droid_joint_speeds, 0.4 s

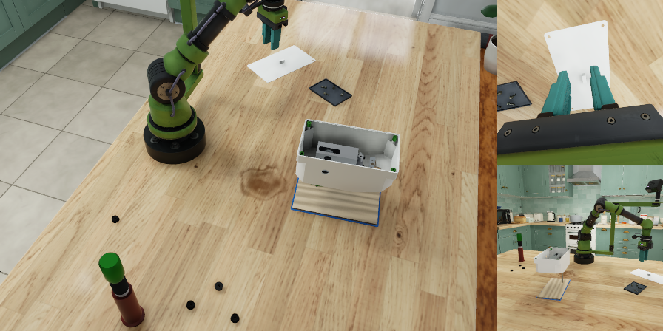R joints -34 42 54 94 -58 75 22, 142 427 101, 0 0 -100, -82 57 0, 30. Camera 497 -789 904, -22 63 -74, 94 34 0

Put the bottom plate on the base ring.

[-0.21, 0.39, -0.19, -0.40, -0.18, 0.01, -0.10, 0.68]
